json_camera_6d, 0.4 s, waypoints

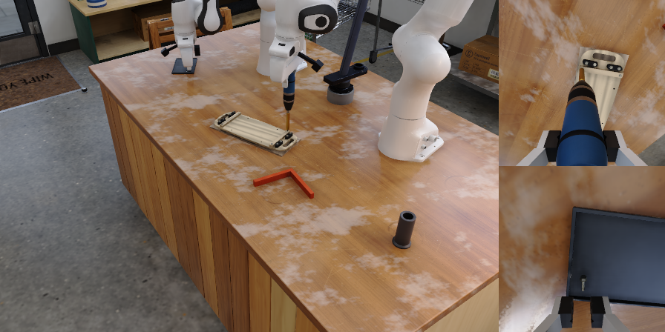R -256 -429 2035, 4 80 60, -11 -59 80, 15. L 125 -272 1515, 3 80 60, -45 54 -71, 36. Camera 917, -2 -80 -60
{"right": {"position": [-0.256, -0.429, 2.035], "rotation": [-0.994, 0.092, -0.062, -0.105, -0.592, 0.799], "gripper": 0.015}, "left": {"position": [0.125, -0.272, 1.515], "rotation": [0.891, 0.251, -0.378, -0.453, 0.543, -0.707], "gripper": 0.036}}

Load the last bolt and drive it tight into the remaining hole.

{"right": {"position": [-0.265, -0.422, 2.040], "rotation": [-0.993, 0.082, -0.082, -0.113, -0.517, 0.848], "gripper": 0.012}, "left": {"position": [0.125, -0.272, 1.515], "rotation": [0.891, 0.251, -0.378, -0.453, 0.544, -0.707], "gripper": 0.000}}
